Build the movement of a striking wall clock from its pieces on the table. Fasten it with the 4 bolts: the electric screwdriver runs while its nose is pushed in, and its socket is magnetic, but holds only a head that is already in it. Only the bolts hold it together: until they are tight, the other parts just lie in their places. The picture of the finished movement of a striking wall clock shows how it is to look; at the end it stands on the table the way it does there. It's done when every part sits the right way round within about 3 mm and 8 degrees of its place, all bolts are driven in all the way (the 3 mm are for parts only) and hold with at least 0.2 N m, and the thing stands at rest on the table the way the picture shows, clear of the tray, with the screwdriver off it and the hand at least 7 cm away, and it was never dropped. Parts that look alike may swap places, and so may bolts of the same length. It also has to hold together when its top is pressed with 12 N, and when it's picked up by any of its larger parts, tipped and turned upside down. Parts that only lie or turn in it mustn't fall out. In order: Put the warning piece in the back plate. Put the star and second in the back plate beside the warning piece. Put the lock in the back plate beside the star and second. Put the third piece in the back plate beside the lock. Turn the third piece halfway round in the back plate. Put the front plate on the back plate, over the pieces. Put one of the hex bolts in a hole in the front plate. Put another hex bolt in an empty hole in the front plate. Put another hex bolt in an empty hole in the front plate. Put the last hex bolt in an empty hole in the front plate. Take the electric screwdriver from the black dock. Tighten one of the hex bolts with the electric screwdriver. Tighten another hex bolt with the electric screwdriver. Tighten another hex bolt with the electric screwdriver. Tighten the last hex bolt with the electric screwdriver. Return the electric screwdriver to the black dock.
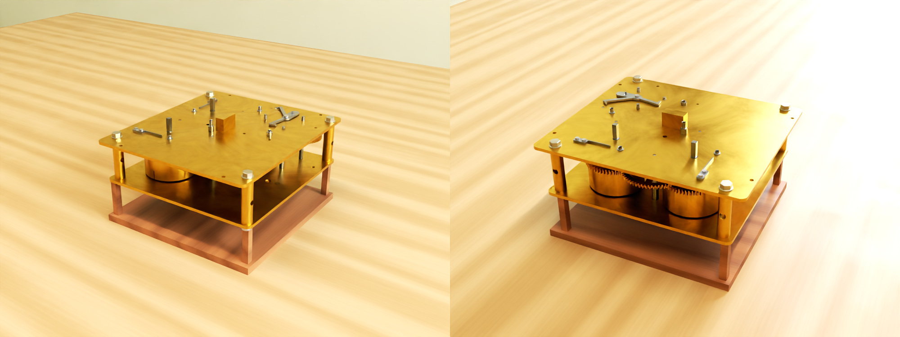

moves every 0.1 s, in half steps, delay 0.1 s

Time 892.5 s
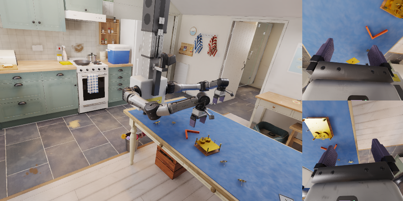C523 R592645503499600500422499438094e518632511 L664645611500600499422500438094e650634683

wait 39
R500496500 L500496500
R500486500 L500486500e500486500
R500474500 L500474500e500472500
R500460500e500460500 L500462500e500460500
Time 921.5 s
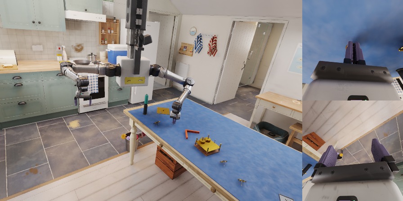C523 R382660564503599484403499477094e324607630 L578717628500600499401500511005e612633692

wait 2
L498502501
L498490501
L498476501
L500460500
L500450500
L500438500
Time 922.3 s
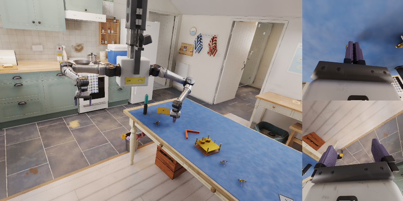C523 R382660564503599484403499477094e324607630 L577713629500600499401500511005e612631693

L499428498e508464511
L499422498
L499422498
L498436501
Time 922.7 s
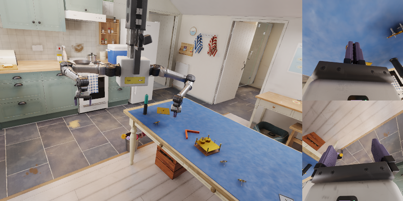C523 R382660564503599484403499477094e324606630 L577696628500600499401500511005e614622697

L499456503
L498478501
hold
hold
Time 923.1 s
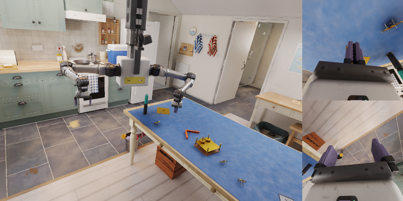C523 R382660564503599484403499477094e324606630 L577687629500600499401500511005e615620698

hold
hold
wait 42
B504501497
B514504491
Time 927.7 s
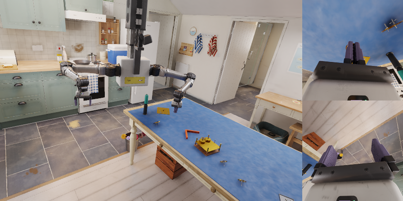C523 R382660564503599485403499477094e324606630 L577688628499600499401499512005e615620697

B527508483
B540511475
B550514468
B556517464
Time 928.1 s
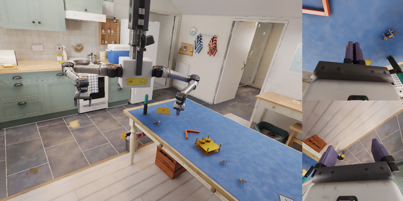C523 R383660557502599484401499484094e330606627 L582688608499600499402499519005e625620674

B559520461
B558522461
B555522463
B550521466
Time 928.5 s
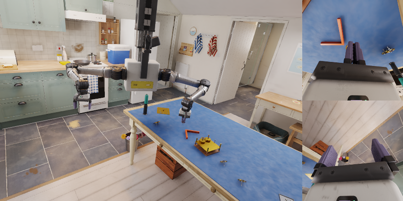C523 R387660547500599484400500495094e342606623 L590687574499600499405500530005e640620635

B541520471
B530516478
B519510487
B508504495
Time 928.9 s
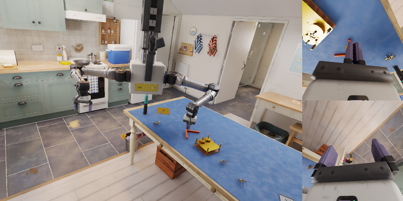C523 R390660542499599484400500502094e349606621 L594687556499600500407500536005e647620615

hold
hold
hold
R502500499498500501500
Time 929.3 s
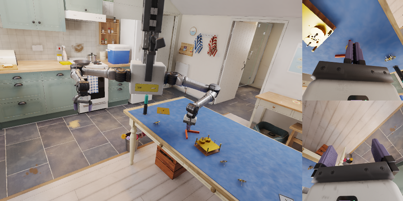C523 R389660542499599484400499502094e350606621 L594688555499600500407500536005e648620612

hold
R500500500
hold
hold
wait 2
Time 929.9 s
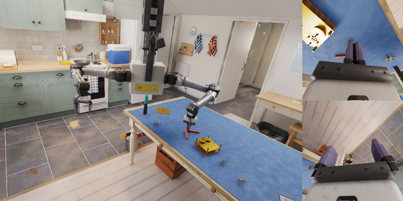C523 R389660542499599483400499502094e350606621 L594688555499600499407500536005e648620612

hold
L506500499
L520500494500502500500
L540500490
L564500484500504500500
L583500481500506500500
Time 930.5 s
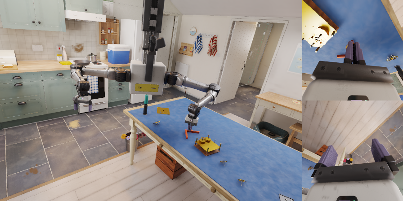C523 R389660542499599483400499502094e350606621 L598688554499600500407499537005e649620614

L594500480500508500500
L599500477500508500500
L600500475499506498500
L598500476499506498500
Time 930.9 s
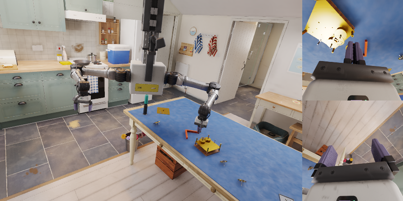C523 R389660542499599483400499502094e350606621 L621688549499600500410499543005e651618621

L601504476500508500500
L602512478500508500500e500496496
L595524479499508498500
L585532480499506498500
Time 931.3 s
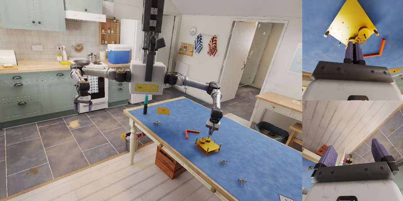C523 R389660542499599483400499502094e350607621 L640689545499600500412499547005e651618621

L565542486500504500500
L540546490
L520544494499502498500
L504538498
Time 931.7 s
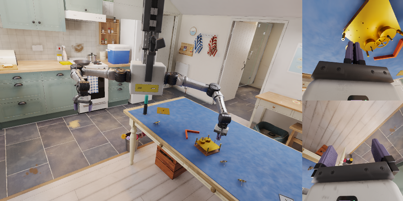C523 R389660542499599483400499502094e350607621 L654697541499600500413499550005e650621617

L500532500
L500524500
hold
hold
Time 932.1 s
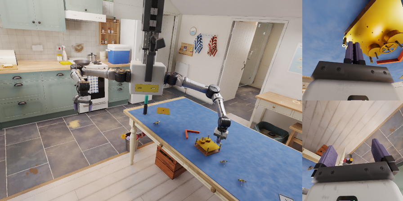C523 R389660542499599483400499502094e350607621 L655704541499600499414500550005e649624615

hold
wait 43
L498502501
L497506499
L496510497
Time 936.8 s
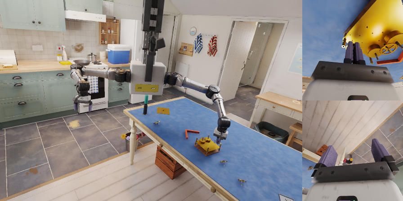C523 R389660542499599483400499502094e350607621 L655705541499600499414500550005e649624615

L496510497
L499508498
L502506499
L500506500
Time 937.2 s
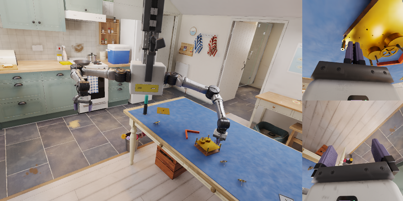C523 R389660542499599483400499502094e350607621 L655707541499600499414500550005e648625614

hold
L500504500
L500506500
hold
L501508502
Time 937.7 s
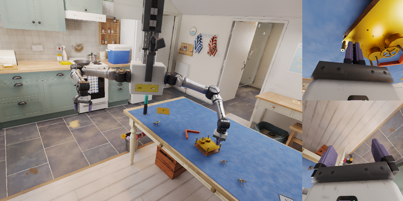C523 R390660542499599483400499502094e350607621 L655707541499600500414500550005e648625613

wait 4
L499506503
L501502502
L500498500
hold
L500498500
